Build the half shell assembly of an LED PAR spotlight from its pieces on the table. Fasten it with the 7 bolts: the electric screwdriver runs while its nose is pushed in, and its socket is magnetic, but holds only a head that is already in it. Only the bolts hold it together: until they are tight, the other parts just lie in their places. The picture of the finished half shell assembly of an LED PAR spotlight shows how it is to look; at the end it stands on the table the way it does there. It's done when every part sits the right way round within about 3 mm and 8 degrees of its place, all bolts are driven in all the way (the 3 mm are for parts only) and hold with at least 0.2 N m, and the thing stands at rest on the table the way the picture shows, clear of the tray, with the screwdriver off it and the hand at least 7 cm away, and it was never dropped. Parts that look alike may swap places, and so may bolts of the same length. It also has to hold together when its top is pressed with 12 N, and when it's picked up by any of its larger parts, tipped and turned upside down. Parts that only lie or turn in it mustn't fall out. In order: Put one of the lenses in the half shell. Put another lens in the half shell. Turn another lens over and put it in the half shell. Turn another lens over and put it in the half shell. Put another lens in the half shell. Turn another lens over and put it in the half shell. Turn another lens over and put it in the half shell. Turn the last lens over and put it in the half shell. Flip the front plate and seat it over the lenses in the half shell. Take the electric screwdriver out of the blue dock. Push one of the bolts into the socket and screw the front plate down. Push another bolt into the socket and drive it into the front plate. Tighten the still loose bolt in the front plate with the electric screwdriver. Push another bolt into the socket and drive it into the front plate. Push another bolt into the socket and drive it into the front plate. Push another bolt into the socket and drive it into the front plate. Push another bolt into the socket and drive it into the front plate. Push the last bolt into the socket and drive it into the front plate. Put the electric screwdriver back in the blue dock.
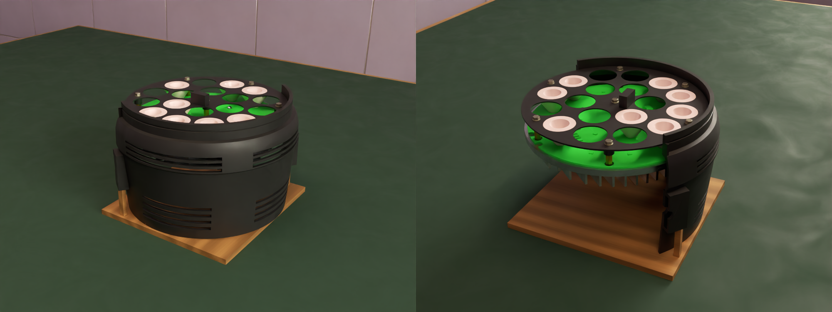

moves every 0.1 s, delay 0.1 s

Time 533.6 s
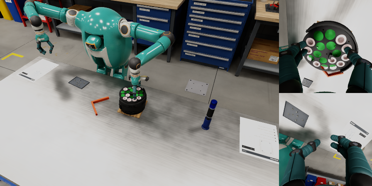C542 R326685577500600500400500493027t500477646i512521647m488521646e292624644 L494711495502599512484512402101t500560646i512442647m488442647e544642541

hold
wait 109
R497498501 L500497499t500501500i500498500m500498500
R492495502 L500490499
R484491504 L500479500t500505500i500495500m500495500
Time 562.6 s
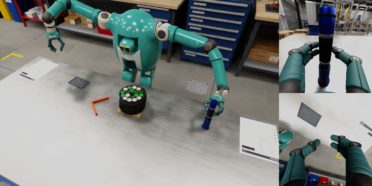C542 R347680577500600500400500494027t500477646i512521647m488521646e360620651 L605711449444500417417500556029t500523645i512477646m488477647e613654539

Lt500475489i500520493m500520493
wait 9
L500497501
L500493501
L500485500
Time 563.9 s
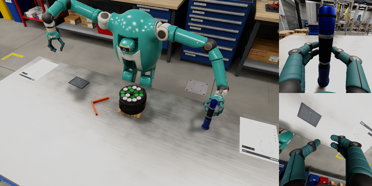C542 R347680577500600500400500493027t500477646i512521647m488521646e360620651 L605710449444501417417500556029t500523645i512477646m488477646e614653539

L500478499
L500472499
L500470500
L499468500
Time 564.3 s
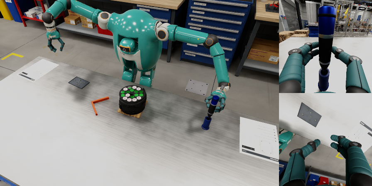C542 R347680577500600500400500494027t500477646i512521647m488521646e360620651 L606700448444500417417500556029t500523645i512477646m488477646e614643540

L499469500
L500471500
L500477500t500476490
L500483500
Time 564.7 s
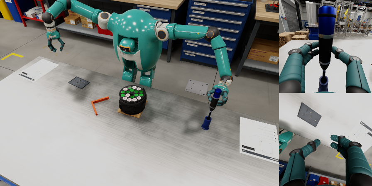C542 R347680577500600500400500494027t500477646i512521647m488521646e360620651 L605688449444501417417500556028t500523645i512477646m488477646e613633541

L500488500
L500493500
hold
hold
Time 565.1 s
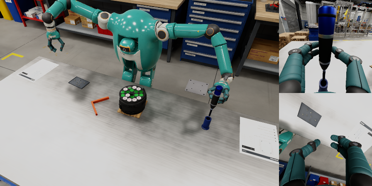C542 R347680577500600500400500494027t500477646i512521647m488521646e360620651 L605685448444500417417500556028t500523645i512477646m488477646e612630541

hold
hold
hold
hold
hold
hold
hold
hold
Lm500521492
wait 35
Rt500502501i500498497m500498497
Rt500507501i500492487m500492487
Rt500515500i500485472m500486472
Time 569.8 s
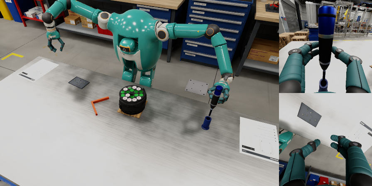C542 R347680577500600500400500494024t500478646i512519644m488519644e360620651 L605685448444500417417500556028t500523645i512477646m488477646e612630541

Rt500518500i500491469m500491469
Ri500500477m500500477
Rt500507499i500503489m500503489
Rt500503500i500504496m500503496
